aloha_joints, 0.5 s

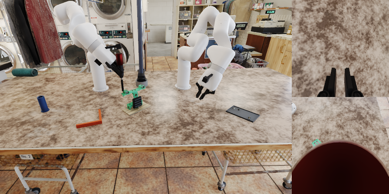R joints 61 -27 -41 141 28 46 96, 417 -104 266, 2 66 -75, 100 -4 -1, 29. L joints -118 38 97 152 -8 33 -52, 435 350 110, 21 -51 -84, -65 -71 27, 14. Camera 1271 55 525, -89 -2 -45, 0 100 -3
[-2.066, 0.655, 1.689, 2.649, -0.134, 0.569, -0.906, 0.15, 1.066, -0.474, -0.708, 2.466, 0.495, 0.806, 1.674, 0.33]

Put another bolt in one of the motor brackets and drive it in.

[-2.068, 0.445, 1.522, 2.553, -0.158, 0.502, -0.831, 0.15, 1.065, -0.476, -0.708, 2.465, 0.494, 0.808, 1.675, 0.00]
